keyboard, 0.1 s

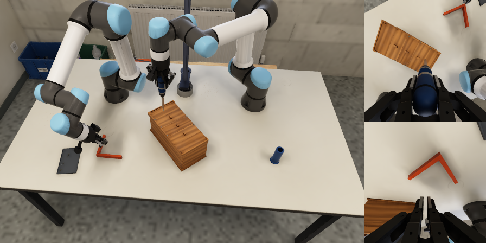R -376 1060 729, 33 89 32, -71 1 71, 7. L -88 825 879, -1 100 -1, -89 -1 45, 34. Camera 1197, 0 78 63, 100 0 0

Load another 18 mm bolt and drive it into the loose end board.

R> a15 f7 w1 k3 q2 j2 L> d8 f3 w14 x10
